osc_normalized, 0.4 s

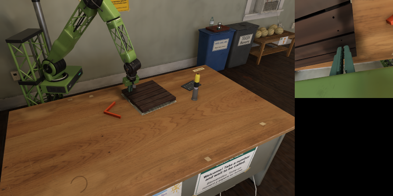R 673 -124 53, -17 21 -96, -79 -61 0, 6. Base. Camera 927 -1421 876, -8 83 -56, 100 9 -1

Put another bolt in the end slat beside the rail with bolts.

[0.002, -0.002, -0.021, 0.000, 0.000, 0.000, 1.00, 0.000, 0.000, 0.000]
